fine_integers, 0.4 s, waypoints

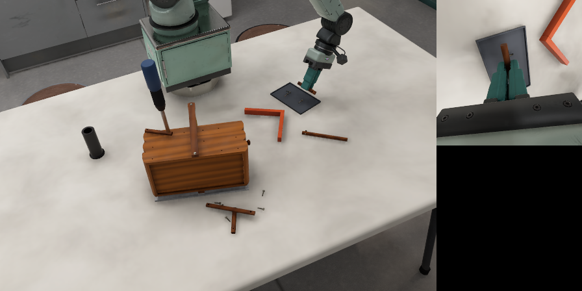R 289 313 56, 12 -47 -87, 22 -84 49, 8. Camera 1240 -337 920, -67 22 -70, 39 92 -8
28891,31298,5647,26133,3376,841,775

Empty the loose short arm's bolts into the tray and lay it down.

31250,37995,5321,31333,4033,-95,376
